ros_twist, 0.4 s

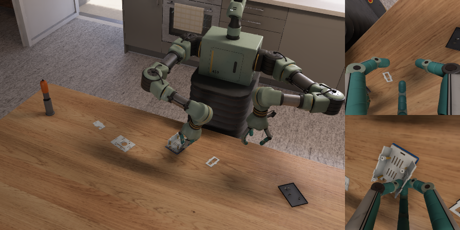R 450 -64 41, -10 -30 -95, 33 89 -32, 0, tips 0 -8 146, 7 6 144, -3 6 145. L 400 237 139, 0 0 -100, 12 99 0, 62, tips 0 39 141, 34 -19 141, -33 -20 141. Base. Camera 1614 310 1158, -74 -28 -61, -39 92 4

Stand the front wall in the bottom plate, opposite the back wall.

right_twist: {linear: {x: 0.001, y: 0.004, z: 0.000}, angular: {x: -0.03, y: -0.15, z: 0.05}}
right_gripper: {position: 0.001}
right_thumb: {thumb_x: 0.000, thumb_y: 0.000, thumb_z: 0.000}
right_index: {index_x: 0.000, index_y: 0.000, index_z: 0.000}
right_middle: {middle_x: 0.000, middle_y: 0.000, middle_z: 0.000}
left_twist: {linear: {x: 0.000, y: 0.000, z: 0.000}, angular: {x: 0.00, y: 0.00, z: 0.00}}
left_gripper: {position: 0.062}
left_thumb: {thumb_x: 0.000, thumb_y: 0.000, thumb_z: 0.000}
left_index: {index_x: 0.000, index_y: 0.000, index_z: 0.000}
left_middle: {middle_x: 0.000, middle_y: 0.000, middle_z: 0.000}
cmd_vel: {linear: {x: 0.000, y: 0.000}, angular: {z: 0.000}}
